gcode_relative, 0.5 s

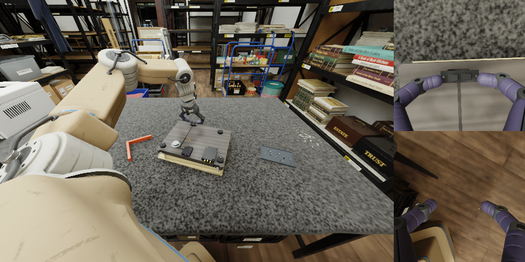R 494 -475 881, 30 -12 -95, -33 -94 2, 65, tips 0 -41 146, 0 40 147. L 504 501 840, 28 12 -95, 45 -89 3, 45, tips 0 32 130, 0 -30 130. Base. Head 45 39. Camera 95 61 1264, 55 55 -63, 71 -71 0

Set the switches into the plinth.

T1 G91 G1 X0.0 Y0.0 Z0.0 A0.0 B0.0 C0.0 S65.4
T2 G91 G1 X0.3 Y1.4 Z-13.2 A0.0 B0.0 C0.0 S29.7
